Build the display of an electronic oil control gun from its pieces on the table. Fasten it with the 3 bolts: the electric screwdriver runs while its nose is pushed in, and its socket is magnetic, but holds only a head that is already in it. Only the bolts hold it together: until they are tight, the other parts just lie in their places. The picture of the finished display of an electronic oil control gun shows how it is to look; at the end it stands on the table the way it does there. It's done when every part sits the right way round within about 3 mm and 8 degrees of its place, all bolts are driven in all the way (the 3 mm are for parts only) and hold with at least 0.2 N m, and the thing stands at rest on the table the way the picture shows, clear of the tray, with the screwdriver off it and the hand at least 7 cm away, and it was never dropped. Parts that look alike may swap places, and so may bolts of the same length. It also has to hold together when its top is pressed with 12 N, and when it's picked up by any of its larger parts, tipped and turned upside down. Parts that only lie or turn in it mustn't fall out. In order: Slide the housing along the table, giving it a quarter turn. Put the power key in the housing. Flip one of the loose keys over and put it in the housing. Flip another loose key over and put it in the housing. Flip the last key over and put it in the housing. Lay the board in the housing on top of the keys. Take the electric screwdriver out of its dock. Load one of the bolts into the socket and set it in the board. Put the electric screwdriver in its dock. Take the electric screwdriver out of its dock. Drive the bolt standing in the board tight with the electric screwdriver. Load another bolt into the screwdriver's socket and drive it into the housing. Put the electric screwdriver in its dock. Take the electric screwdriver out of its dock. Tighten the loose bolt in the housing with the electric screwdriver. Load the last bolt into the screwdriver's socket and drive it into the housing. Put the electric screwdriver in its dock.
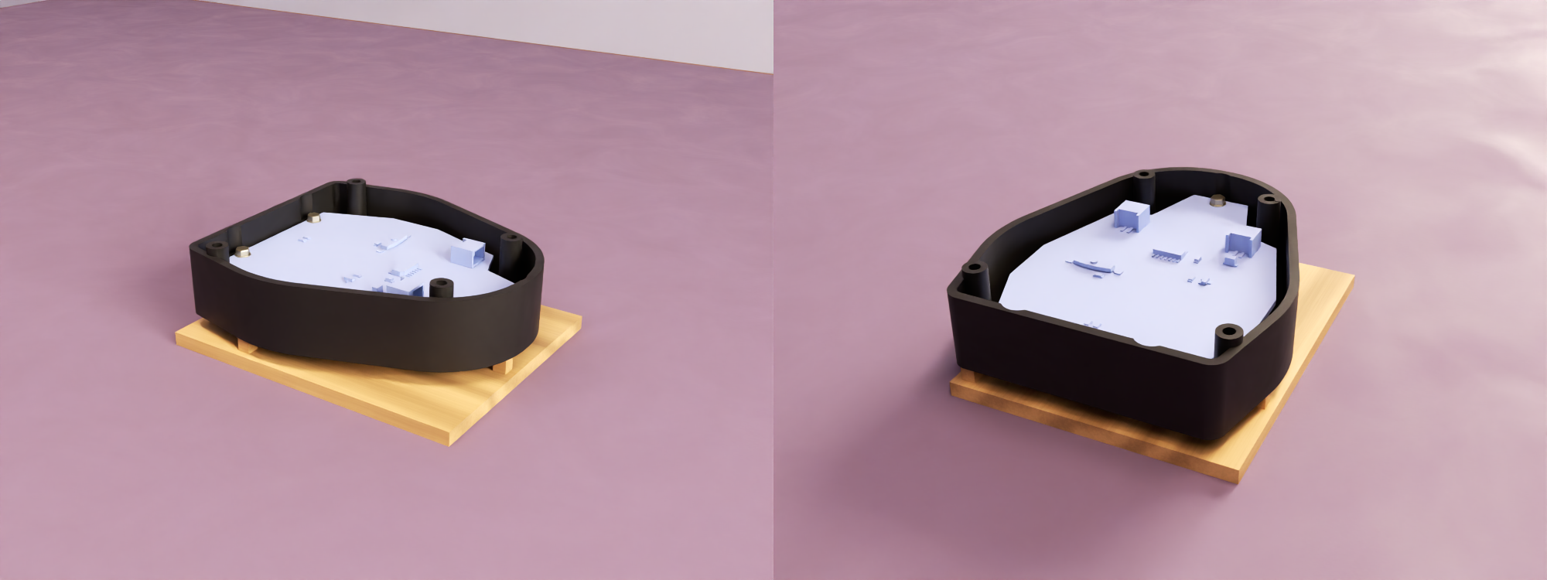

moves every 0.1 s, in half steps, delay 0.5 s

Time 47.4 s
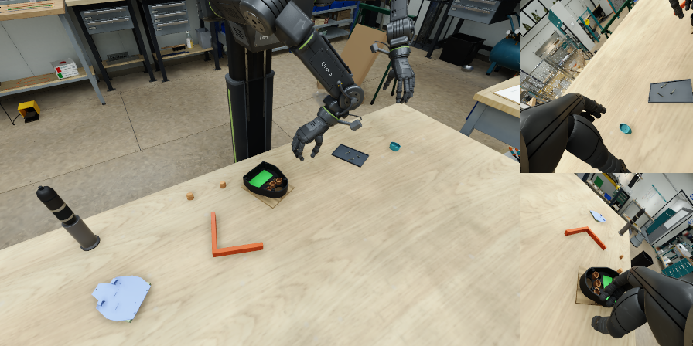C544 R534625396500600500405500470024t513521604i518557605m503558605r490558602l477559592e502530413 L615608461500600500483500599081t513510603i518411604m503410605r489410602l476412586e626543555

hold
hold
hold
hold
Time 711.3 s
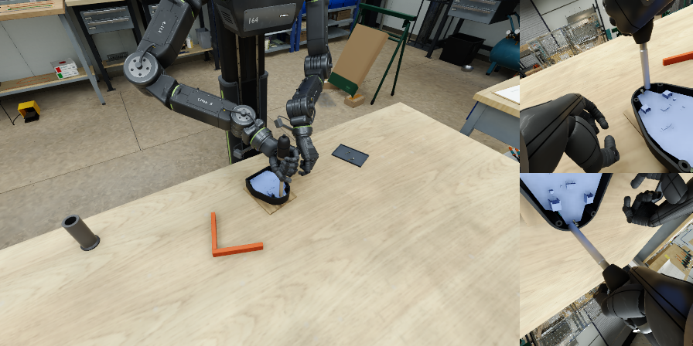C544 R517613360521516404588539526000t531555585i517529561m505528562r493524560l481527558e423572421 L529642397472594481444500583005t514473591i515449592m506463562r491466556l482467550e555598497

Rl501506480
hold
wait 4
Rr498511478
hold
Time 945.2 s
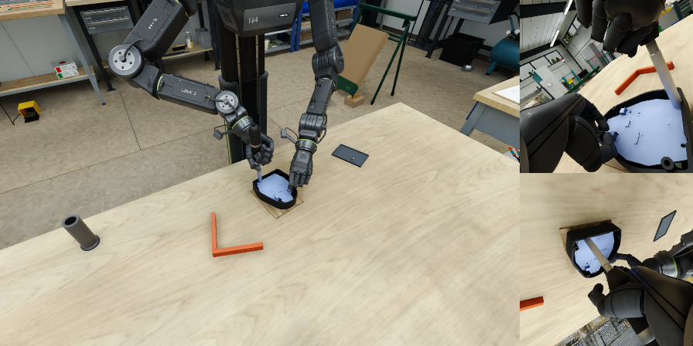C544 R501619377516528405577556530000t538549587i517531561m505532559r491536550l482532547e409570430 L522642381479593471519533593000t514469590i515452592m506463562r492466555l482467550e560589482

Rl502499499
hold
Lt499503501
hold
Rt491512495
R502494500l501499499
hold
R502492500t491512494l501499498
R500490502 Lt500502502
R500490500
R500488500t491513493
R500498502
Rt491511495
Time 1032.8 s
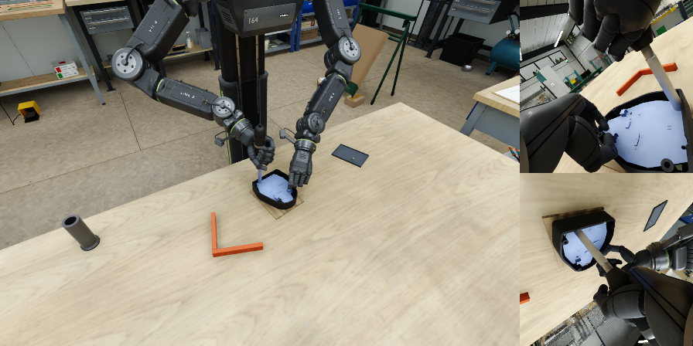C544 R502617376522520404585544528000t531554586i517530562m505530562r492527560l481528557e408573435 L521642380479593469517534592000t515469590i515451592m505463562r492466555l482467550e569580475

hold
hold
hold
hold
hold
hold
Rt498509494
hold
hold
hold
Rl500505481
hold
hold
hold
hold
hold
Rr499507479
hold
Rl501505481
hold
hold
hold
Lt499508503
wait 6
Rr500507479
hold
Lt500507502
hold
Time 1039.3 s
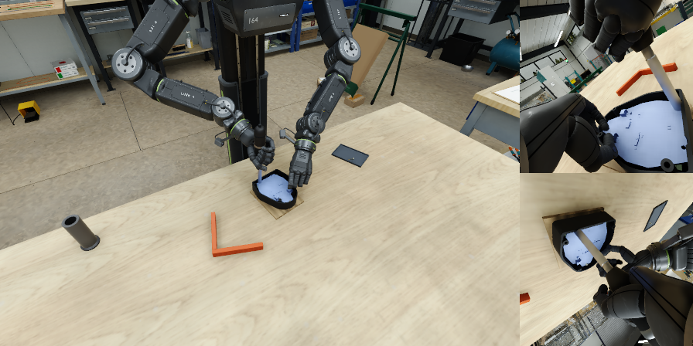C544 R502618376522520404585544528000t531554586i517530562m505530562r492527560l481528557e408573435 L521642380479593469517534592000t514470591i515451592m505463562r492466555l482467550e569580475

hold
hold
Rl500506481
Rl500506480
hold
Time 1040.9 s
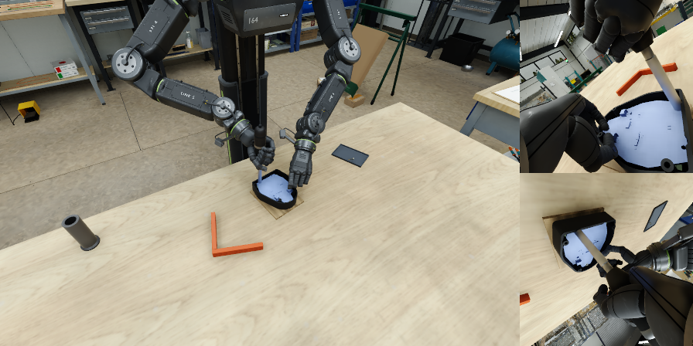C544 R503618376522520405585544529000t531554586i517530562m504530562r492527560l481528557e409573435 L521642380479593469517534592000t515469590i515451592m505463562r492466555l482467550e569580475

hold
Rl500507481
Rl500506480
Rm501505479
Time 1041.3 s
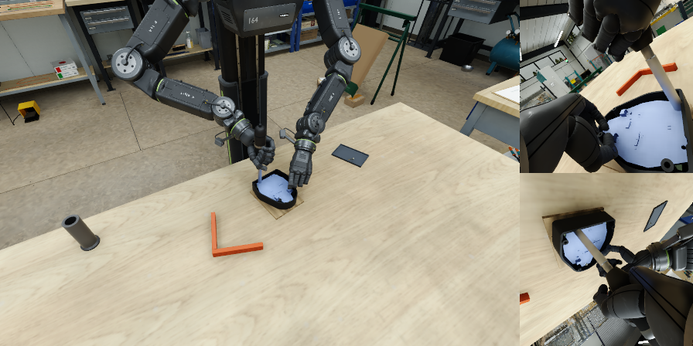C544 R503617376522520404585544528000t531554586i517530562m505530562r492527560l481528557e408573435 L521642380479593469517534592000t514470590i515451592m505463562r492466555l482467550e569580475

Rl501507481 Lt499508503
Rl500506480
hold
Rl500507481
Rl500506480
hold
Rl500507481
Rl500506480 Lt500507503
hold
Rt497509495m500505479l501507481
Rl500506480 Lt500507502
hold
Rl500507481
Rl500506480
hold
Rl501507481
Rl500506480
hold
Rl500507481
Rl500506480
hold
Rl501507481
Rl500506480
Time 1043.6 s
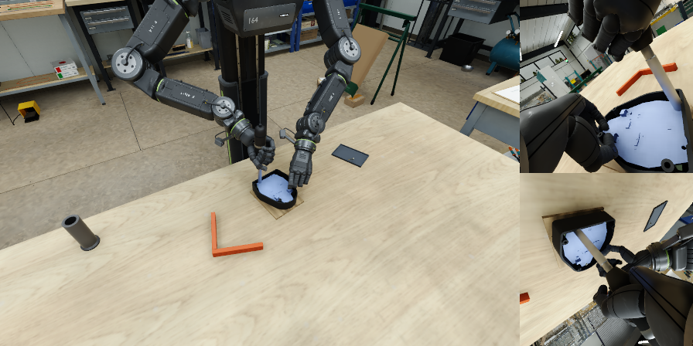C544 R503617376522520404585544528000t531553587i517530562m504530562r492527560l481528557e408573435 L521642380479593469517534592000t515470590i515451592m505463562r492466555l482467550e569580475

hold
Rl501507481
Rr499507479l500506480
hold
Rt498509494l501507481
Rl500506480
hold
Rl501507481
Rl500506480
hold
R500498502l501507481
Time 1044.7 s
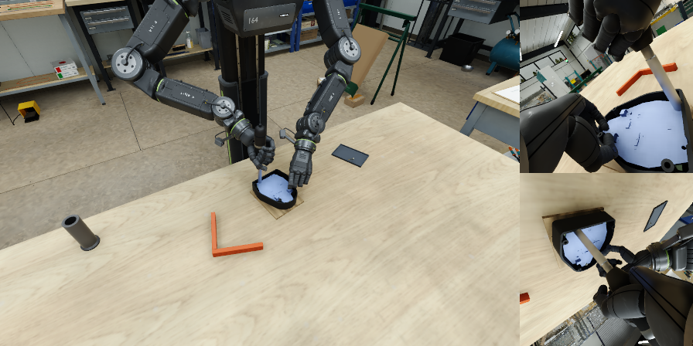C544 R503617376522520404585544528000t531553586i517530562m504530562r492527560l481528557e409573435 L521642380479593469517534592000t515470590i515451592m505463562r492466555l482467550e569580475

R502496502l500506480
R502492500
R502488500l500507481
R502488500l500506480
Rr500507479 Lt500506503
R500494500l501505481
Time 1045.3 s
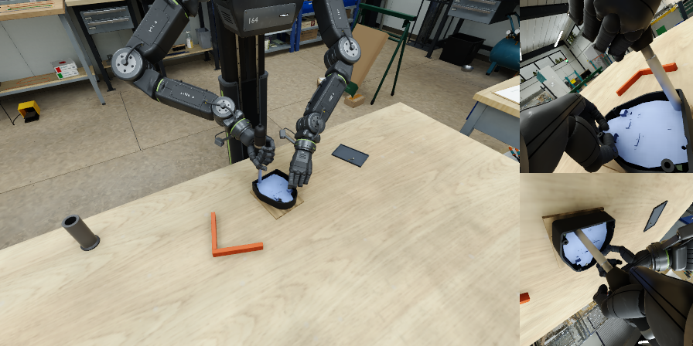C544 R503617376522520404585544528000t531554586i517530562m504530562r492527560l481528557e408573435 L521642380479593469517534592000t515470590i515451592m505463562r492466555l482467550e569580475

hold
hold
Lt501505502
hold
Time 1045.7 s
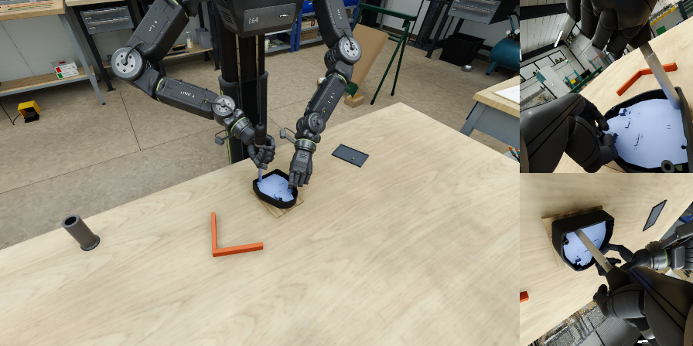C544 R503616376522520404585544528000t531554586i517530562m505530562r492527560l481528557e408573435 L522642380479593469517534592000t514470591i515451592m505463562r492466555l482467550e569580475

hold
R500492500 Lt501504501
R500490502
hold
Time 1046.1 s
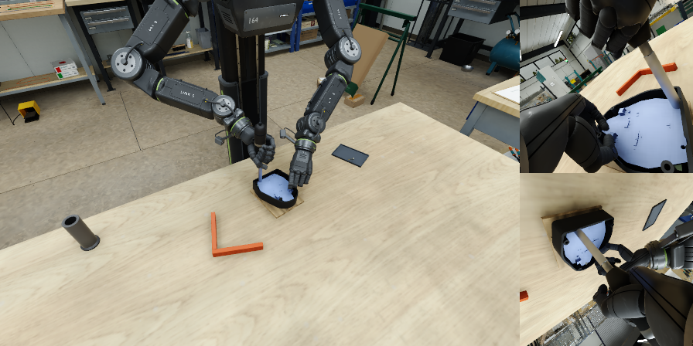C544 R503616376522519404586544528000t531554586i517530562m505530562r492527560l481528557e408573435 L522642380479593469517534592001t514471591i515451592m505463562r492466555l482467550e569580475

hold
Rt493516493i500507481m501506481r500508480 Lt501504502
Rm501506481r500508479
Rt494513493
Rt494512493 Lt500505502
R500496502m501506480l501505482
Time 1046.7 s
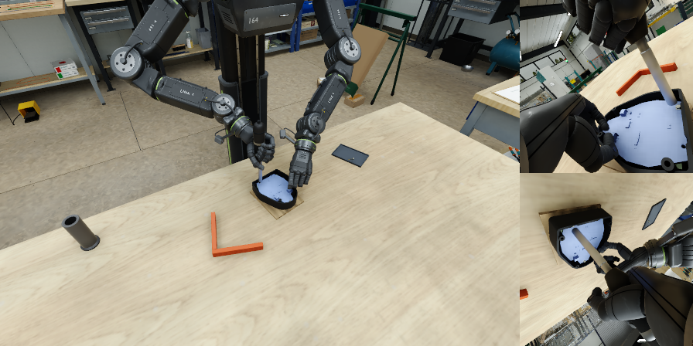C544 R502615376521519404585544528000t534550587i516529562m504529562r492526559l481528555e408572435 L521642380479593469517534592000t515470590i515451592m505463562r492466555l482467550e569580475

R502486502t495513492
R502476502t495512493i500508482
R502470502t495511494
R502472502t495512493
R500482502t495511494l502505482
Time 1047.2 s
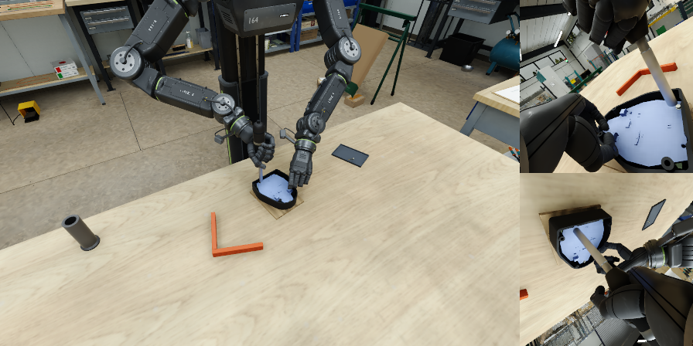C544 R503615376522519404585544528000t533550587i517529562m504529562r492526559l481528555e408572435 L522642380479593469517534592000t515469590i515451592m505463562r492466555l482467550e569580475

R500490502
Rt495512494
Rt495511494 Lt499505502
Rt495511495
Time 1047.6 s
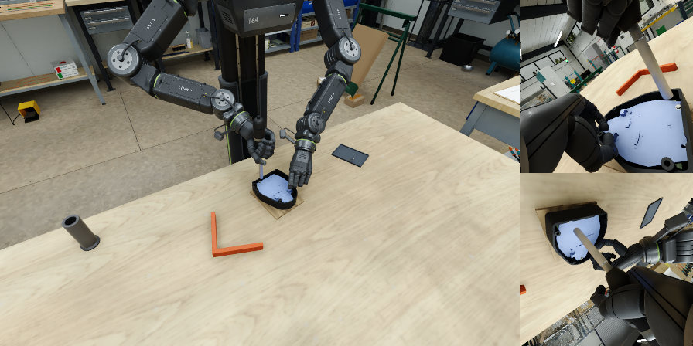C544 R503611376522519404585544528000t533551587i517529562m505529562r492526559l481528555e407570433 L522642380479593469517534592000t515469590i515451592m505463562r492466555l482467550e569580475

Rt495512494
Rt495511494
Rt495511494
Rt495512493
Rt495511494i499507481
R502498502502500500500
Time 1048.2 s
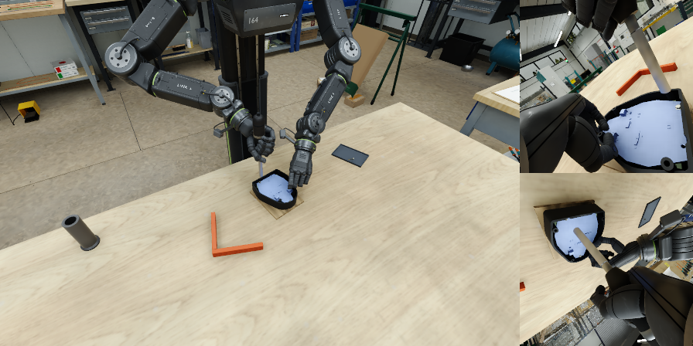C544 R503610376522519404585544528000t533550587i516529562m505529562r493526559l481528555e407569433 L521642380479593469517534592000t515469590i515451592m505463562r492466555l482467550e569580475

Rt495512494 Lt499505503
Rt495511494
Rl501505482
Rt495512493
Rt495511494
Lt500505502
Rt496512494r499508479
Rt496511494 Lt500505501
hold
Rt495512493
Rt495511494
hold
Rt495512494i500507481
Rt495511495 Lt499506502
hold
Rt495512493
Rt495511494
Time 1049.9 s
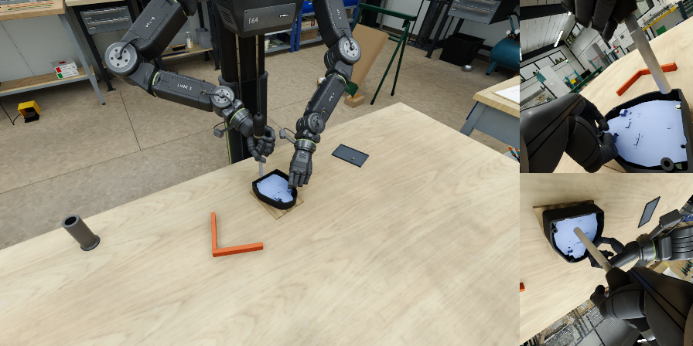C544 R503610376522520404585544528000t534550587i516529562m505529561r492526559l481528555e407569433 L521642380479593469517534592000t515469590i515451592m505463562r492466555l482467550e569580475

hold
Rt495512493r500508479
Rt495511494
Lt499505503
Rt495512494
Rt495511494
Rt494511495
Rt495512494
Rt495511494
hold
Rt495512493
Rt495511494
hold
Rt495512494 Lt500505502
Rt495511494
hold
Rt495512493
Rt495511494
Lt500505501
Rt495512494
Rt495511495
hold
Rt494512493
Rt494512494
Rt494511494 Lt499505502
Rt495512493
Rt495511494
Rm500506480 Lt499504502
Rt495512494
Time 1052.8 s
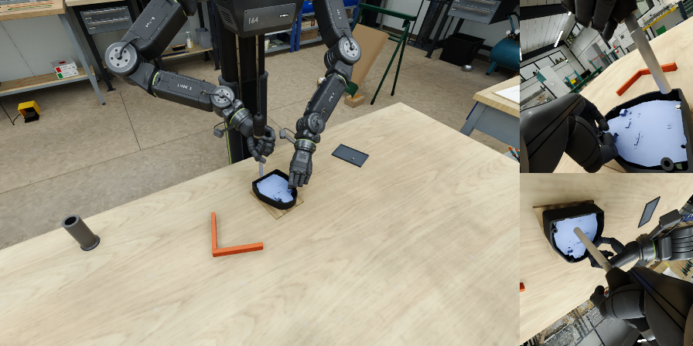C544 R503610376522520404585544528000t533550588i516529562m505529561r492526559l481528555e407569433 L521642380479593469517534592000t515469590i515451592m505463562r492466555l482467550e569580475

Rt495511494
L502510502
Rt495512493
Rt495511494m501506480 Lt500504502
hold
Rt495512494
Rt495511494
Rt495511495
Rt495512494 Lt500503502
Rt495511494
hold
Rt495512493
Rt495511494
hold
Rt495512494
R500488500t495511494 L502502500
R500472500 L504490500498498502500
R500456500t495512493 L514476507
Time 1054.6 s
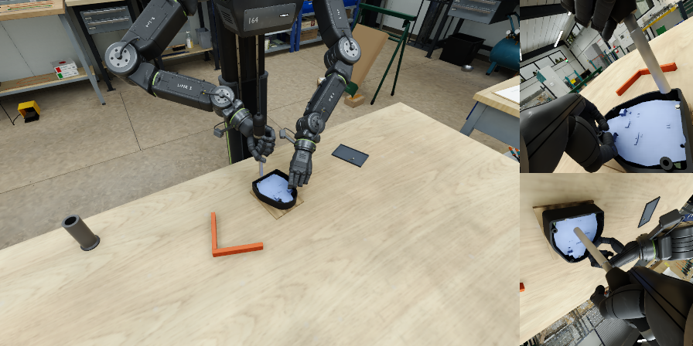C544 R503609376522520404585544528000t534550587i516529562m505529561r492526559l481528555e407569433 L521642380479593469517534592000t515469590i515451592m505463562r492466555l482467550e569580475

R502450502t495511494 L529464518500498502500t500503501
R502458504 L552462535502492500500t500505499i499495500
R502474506t495512494 L571474551506482498500t500503499
Rt495511495 L582488561510474495500
L586500566512468493500e556508558
Rt495512493 L586506566514464493500
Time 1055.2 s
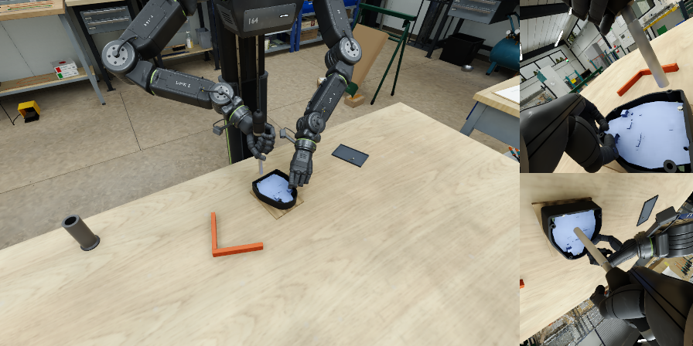C544 R503605375522520404585544528000t534550587i516529562m505529561r492526559l481528555e405565431 L523640380479593469516535593002t515472592i515451592m505463562r492466555l482467550e573580476

Rt495511494 L586510566516462495500
L586512566516462495500
Rt495512493 L586516568516462495500
Rt495511494l502505482 L586518568518462495500e529502546
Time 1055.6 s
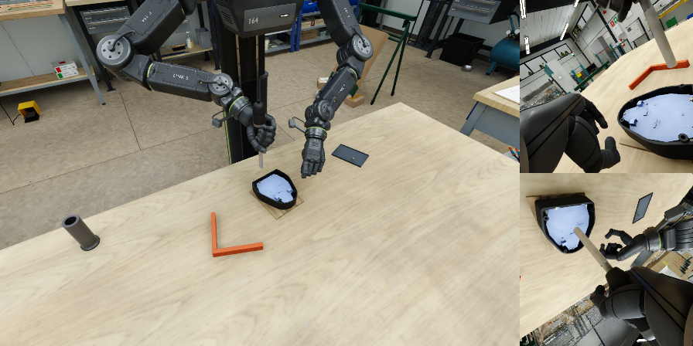C544 R503601376522520404585544528000t534550588i516529562m505529561r492526559l481528555e405564430 L535636389484594471506530595007t515475591i515447592m505463562r492466555l482467550e585581486

L586520568518462497500
Rt495512494 L586522566518460497500
R500498502t495511494 L588526566518460499500e525496540
Rt495511495 L586528566518462499500
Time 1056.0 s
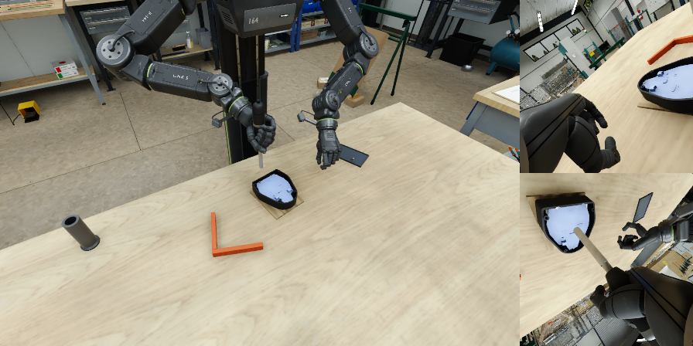C544 R503601376522520404585544528000t534550588i516529562m505529561r492526559l481528555e405564430 L551638401493597477484522596008t515475591i515446592m505463562r492466555l482467550e592582496

Rt495512493l501505482 L584528564516464499500
Rt495511494 L570524557514468501500
L557520544512474501500
Rt495512494 L538512529508484501500
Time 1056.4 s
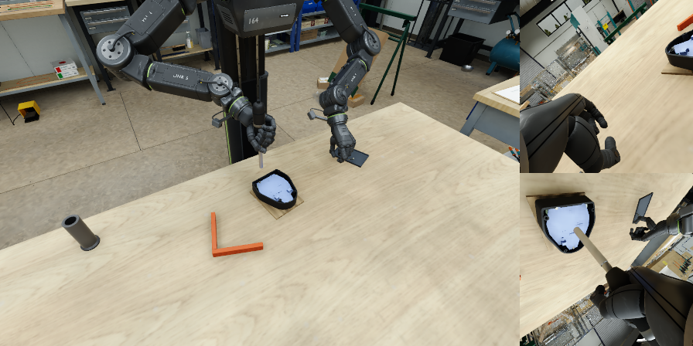C544 R503601376522520404585544528000t534550588i516529562m505529561r492526559l481528555e405564430 L566642412499599487462512592008t515475591i515446592m505463562r492466555l482467550e597582504

Rt495511494
hold
Rt495512493
Rt495511494
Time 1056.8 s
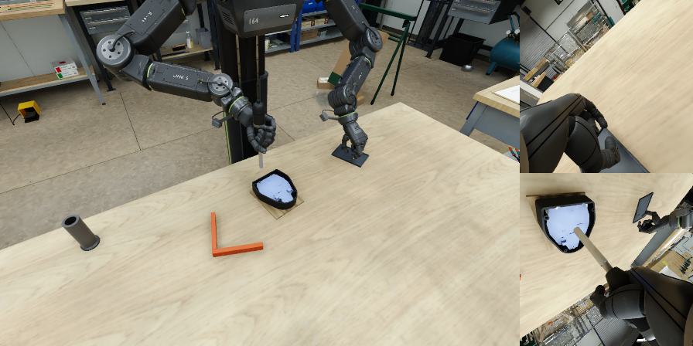C544 R503601376522520404585544528000t534550587i516529562m505529561r492526559l481528555e405564430 L580646423500600496444503582008t515475591i515446592m505463562r492466555l482467550e600582511

hold
Rt495512494
Rt495511495
hold
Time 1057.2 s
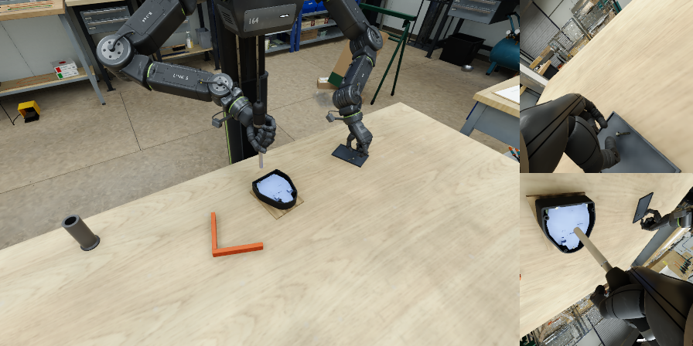C544 R503601376522520404585544528000t534550588i516529562m505529561r492526559l481528555e405564430 L584648425500600499440501580008t515475591i515446592m505463562r492466555l482467550e600581511

Rt495512493
Rt494512494
Rt494511494
Rt495512493
Rt495511494
hold
Rt495512493
Rt495511494
hold
Rt495512494
Rt495511495
hold
Rt495512493
Rt495512494
Rt495511494
Rt495512493
Rt495512494
Rt495511494 L496506500
Rt495512493 L492516497500502500500
Rt495511494 L490522497e491504485
L492520497500502500500
Rt495512493 L496516498
Rt495511494 L498514500
L500512502
Rt495512494 L500510502
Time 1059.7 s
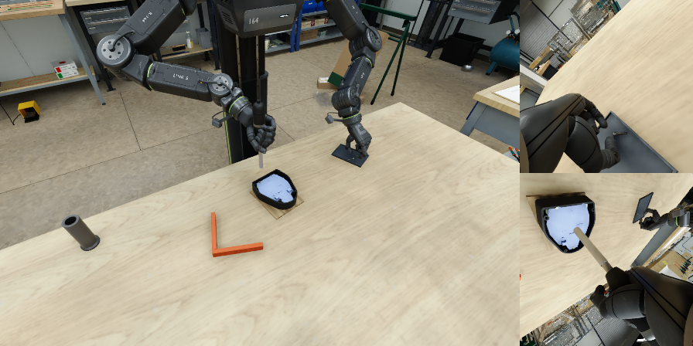C544 R503601376522520404585544528000t534550587i516529562m505529561r492526559l481528555e405564430 L583650425500600499440501580008t515475591i515446592m505463562r492466555l482467550e599582510

Rt495511495 L500508502
hold
Rt495512493
Rt494512494
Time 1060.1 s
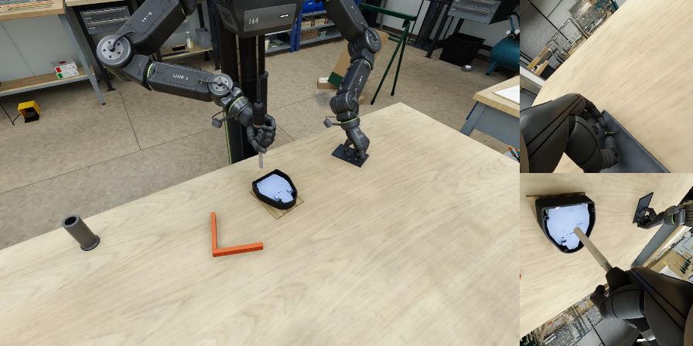C544 R503601376522520404585544528000t534550587i516529562m505529561r492526559l481528555e405564430 L582653424500600499440501580008t515475591i515446592m505463562r492466555l482467550e598583509

Rt494511494 Li500499501
Rt495512493
Rt495511494
Lt500501501
Rt495512494 L500500502
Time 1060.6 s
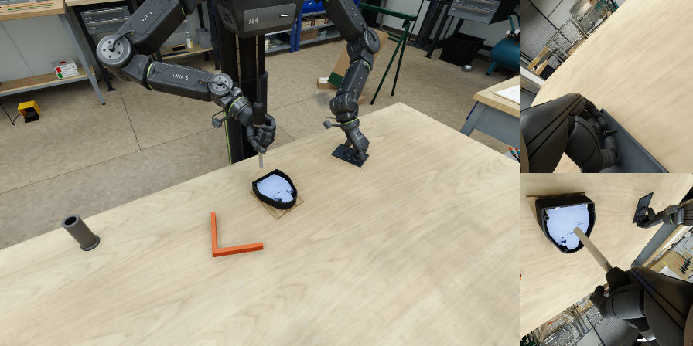C544 R503601376522520404585544528000t534550587i516529562m505529561r492526559l481528555e405564430 L582654424500600499440501580007t514475590i515447591m505463562r492466555l482467550e598583509

Rt495511494 Lt500496501i500504501
Lt500496500
Rt495512493 Li500505500
Rt495511494 Lt500497500i500505500
Rr499508479 Li500505500
Rt495512494 Lt500498500i500504500
Rt495511495 Lt500497500i500504500
Lt500496500
Rt495512493 Lt500496500i500502500
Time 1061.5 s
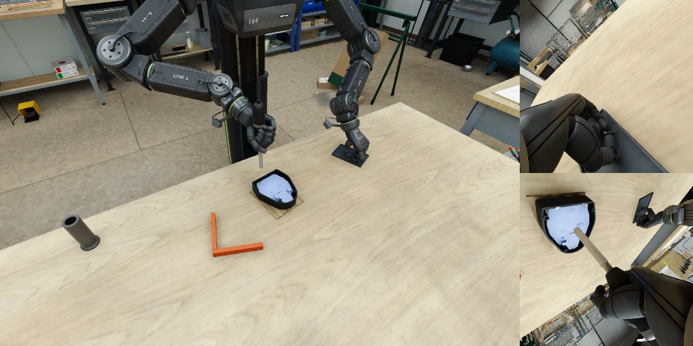C544 R503601375522520404585544528000t534550587i516529562m505529561r492526559l481528555e405564430 L582654424500600499440501580001t514471590i515451591m505463562r492466555l482467550e598583509

Rt495512494 Lt500499499
Rt495511494 L500500502t501498498i501504498m500500498r500500498l500500498
Rt495512493 L500498502m500500497
Rt495512494 L500494502t501496498i501504498r500500497
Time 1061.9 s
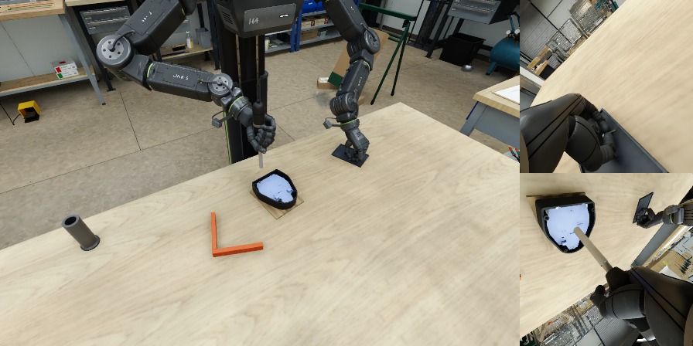C544 R503601376522520404585544528000t534550588i516529562m505529561r492526559l481528555e405564430 L582654424500600499440501580000t514468590i516456591m505463562r492466555l482467550e598583509

Rt495511494 L500492502m500500497l500500498
Rt495512493i499507481 L500490502r500500498
Rt495512494r500508479 L500486502m500500497r500500498l500500498
Rt495511494 L500486502r500500498l500500498
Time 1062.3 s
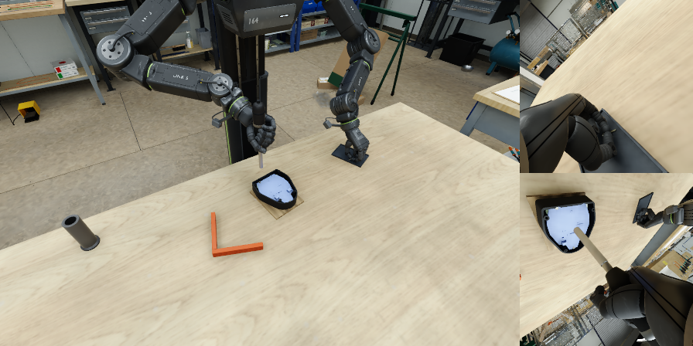C544 R503601376522520404585544528000t534550588i516529561m505529561r492526559l481528555e405564430 L582654424500600499440501580000t514468590i516457591m505463561r492466554l482467549e598583509

Rt495512493 Lm500500497r500500498
Rt494511494 Lr499499498l500499499
Lm500499498l500499499
Rt495512494i500507481
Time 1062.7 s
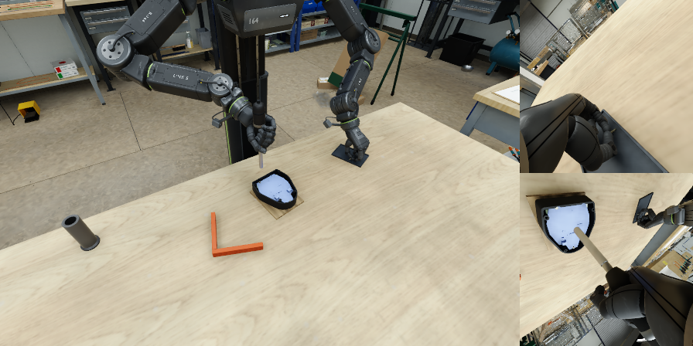C544 R503601376522520404585544528000t534550587i516529561m505529561r492526559l481528555e405564430 L582652424500600499440501580000t515467590i517457591m505463558r492466552l482467547e598583509

Rt495511494 Lr500499499l500499499
hold
Rt495512493
Rt495511494
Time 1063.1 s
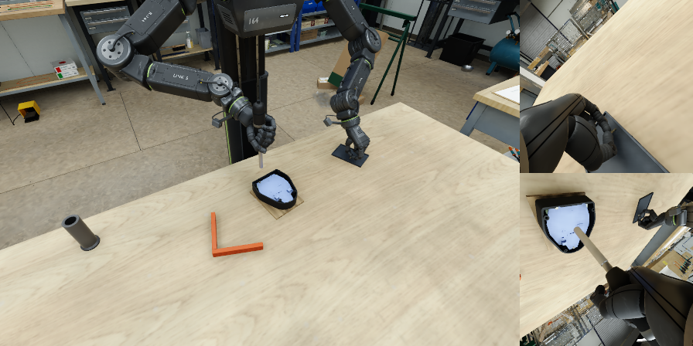C544 R503601376522520404585544528000t534550588i516529561m505529561r492526559l481528555e405564430 L582651424500600499440501580000t515467590i517457591m505462554r491466549l482466544e598582509

hold
Rt495512494
Rt495511495
hold
Rt495512493
Rt495511494
hold
Rt495512493
Rt495511494
hold
Rt495512494
Rt495511494
Rt495511495 L495498510500498500500
Rt495512493 L487496519500494500500
Rt495511494 L472494534500488500500t501497499
L457492549500480500500
Rt495512494 L452494555500476500500
Rt495511494 L455496551500478500500e483518517
L457498545500480500500i500504497
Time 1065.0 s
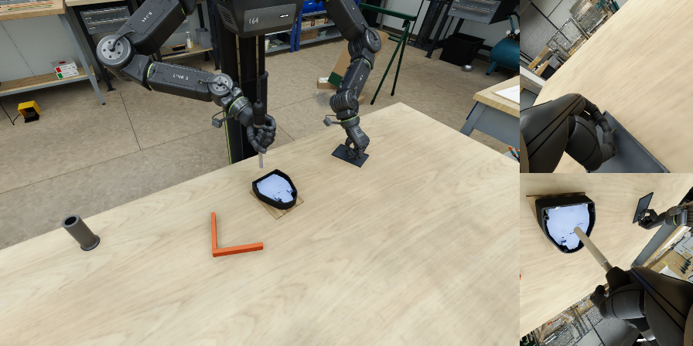C544 R503601375522520404585544528000t534550588i516529561m505529561r492526559l481528555e405564430 L581651425500600499439501580000t515467590i517457591m505462554r492465548l482465544e598583510

Rt495512493 L453498539500484500500e431556552
Rt495511494 L451500545500482500500e356594595
Rt495511495 L454506559500476500500e316594612
Rt495512494 L466512562502476498500t500497499e344560588
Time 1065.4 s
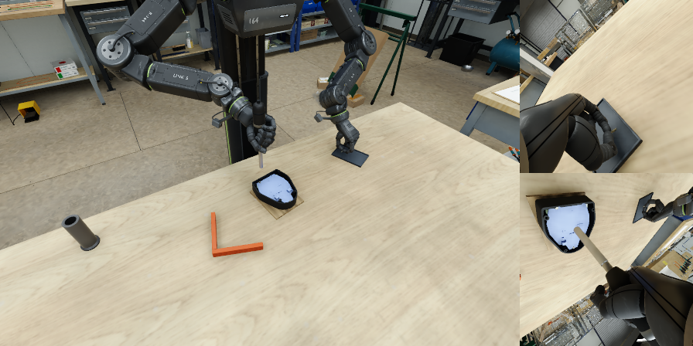C544 R503601376522520404585544528000t534550588i516529561m505529561r492526559l481528555e405564430 L574650434500600499430501571000t515467590i517457591m505462554r492465548l482465544e596586514

Rt495511494 L475516548502482496500
L486520525500490496500e442512524
Rt495512493l500505482 L495520510i501504498
Rt495511494 L498514504t500499500i500501499
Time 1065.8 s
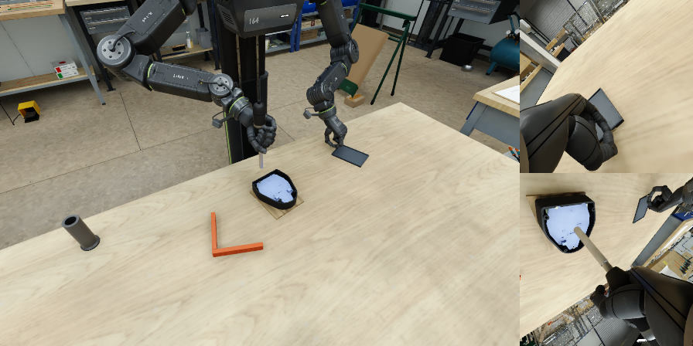C544 R503601375522520404585544528000t534550587i516529561m505529561r492526559l481528555e405564430 L565650441499600499422500563000t515467590i516457591m505462554r492465548l482465544e576599527

Lt500501500i500499500e488502503
Rt495512494l501505483 L498502504
Rt495511495l501505482 Lt500502500i500498500
Rm501506480l501505483 Lt500505500i499494500m500500502r500500501l500500501
